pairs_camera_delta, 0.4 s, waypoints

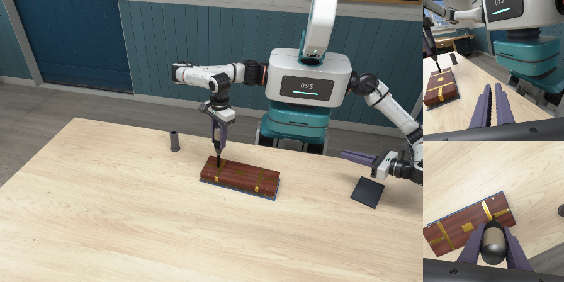R 29 5 1215, 0 78 62, -62 -49 62, 37. L 526 53 1213, -70 -23 67, 69 -45 57, 9. Base. Camera 938, 0 -78 -62

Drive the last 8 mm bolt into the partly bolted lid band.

R: position x=+0 y=+3 z=+2 rotation rx=-0.1 ry=+0.4 rz=+0.0 grip=-37 | L: position x=-1 y=+0 z=+0 rotation rx=-0.1 ry=+0.0 rz=+0.1 grip=+1 | base forward=+0 left=+0 turn_left=+0.0
